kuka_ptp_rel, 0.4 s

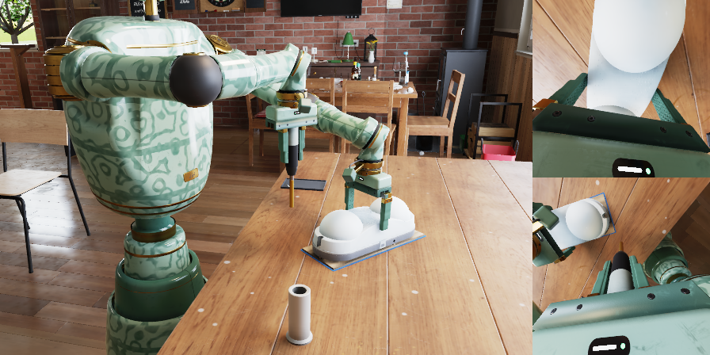R joints 97 6 -90 93 125 -110 154, 421 43 246, 0 0 -100, -52 -85 0, 30. L joints 66 19 -64 63 92 -107 -46, 572 160 74, 0 0 -100, -88 47 0, 110. Torso joints 334. Base. Camera 873 -880 542, -47 82 -32, 87 49 -2

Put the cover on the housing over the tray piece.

R: PTP_REL {A1 -0.06, A2 0.00, A3 -0.01, A4 -0.04, A5 -0.04, A6 0.01, A7 -0.05}
R: GRIP(0.0)
L: PTP_REL {A1 0.44, A2 0.08, A3 0.11, A4 0.32, A5 0.66, A6 -0.82, A7 0.54}
